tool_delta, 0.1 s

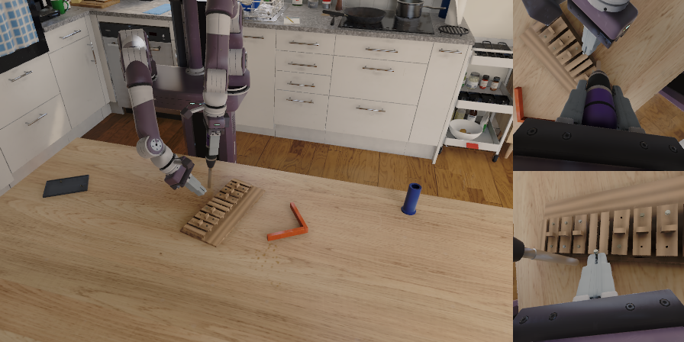R -188 806 1016, 60 80 5, -28 26 -92, 2. L -143 663 1056, -12 99 -2, -28 -2 96, 35. Base. Camera 876, 0 58 81, 100 0 0

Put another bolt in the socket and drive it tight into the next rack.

R467504468500497491499 L504501499499503501490 B500500500
